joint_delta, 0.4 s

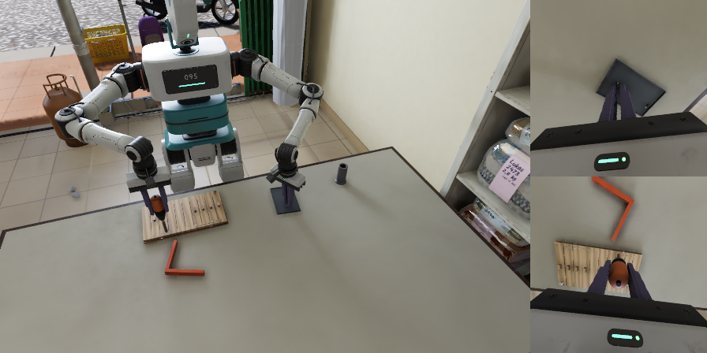R joints 87 36 -88 84 -92 90 -133, 525 -193 908, 0 0 -100, 4 -100 0, 37. L joints 72 44 -88 83 -103 83 -14, 498 288 784, -5 7 -100, -81 -59 0, 8. Torso joints 357. Base. Camera 1398 -36 1761, -73 18 -66, 26 97 -2

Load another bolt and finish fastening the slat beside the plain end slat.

R501499500500500501501490 L491491495488492491496492
